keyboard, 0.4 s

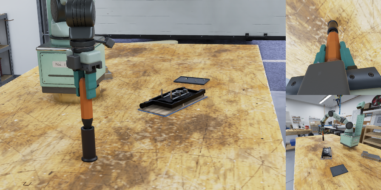R -169 367 1205, 0 100 0, -75 0 66, 32. Camera 570, -1 30 95, 100 2 0

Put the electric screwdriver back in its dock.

> a1 f8 x32
